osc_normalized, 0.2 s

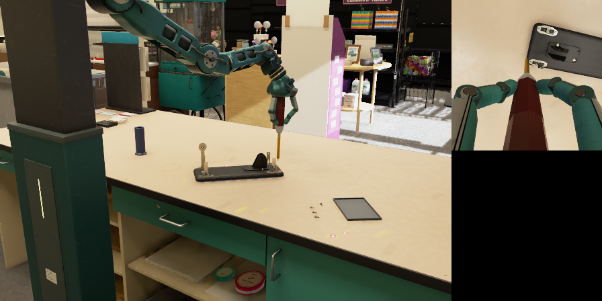R 660 -167 183, 1 4 -100, -48 88 3, 24, tips 0 -22 151, 18 11 151, -16 9 151. Base. Camera -717 -969 543, 76 58 -28, 60 -80 -1

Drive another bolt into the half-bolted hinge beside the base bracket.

[0.000, 0.000, 0.000, 0.000, 0.000, 0.000, 0.88, 0.000, 0.000, 0.000, 0.000, 0.000, 0.000, 0.000, 0.000, 0.000, 0.000, 0.000, 0.000]
